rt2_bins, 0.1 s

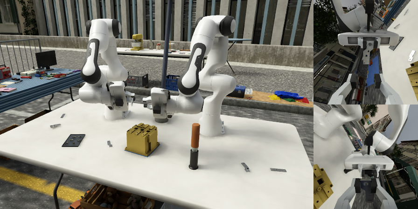R 425 -7 311, -26 97 -2, 48 14 87, 17. L 447 77 298, 24 -97 2, -49 -13 -86, 30. Camera 1435 523 689, -87 -34 -35, -36 93 0

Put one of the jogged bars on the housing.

0 120 122 130 118 126 128 232 124 147 127 135 134 129 159
